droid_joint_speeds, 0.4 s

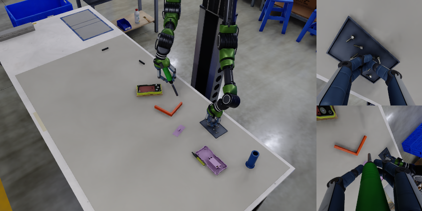R joints -45 30 67 -15 -85 -95, 488 227 1005, -21 39 -90, -75 52 40, 21, tips 0 -20 145, 12 18 146, -12 19 147. L joints 53 14 50 37 -83 58, 372 502 779, 0 1 -100, 53 -85 -1, 0, tips 0 1 143, 12 -2 145, -12 -4 146. Torso joints 796. Base. Camera 1236 1101 1995, -42 -55 -73, -80 61 0

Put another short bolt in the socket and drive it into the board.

[0.00, 0.00, -0.01, 0.00, 0.00, 0.00, 0.95, 0.000, 0.000, 0.000, 0.000, 0.000, 0.000, 0.000, 0.000, 0.000, 0.00, 0.01, -0.02, 0.00, 0.01, -0.01, 1.00, 0.000, 0.000, 0.000, 0.000, 0.000, 0.000, 0.000, 0.000, 0.000, 0.000, 0.000, 0.000, 0.000]
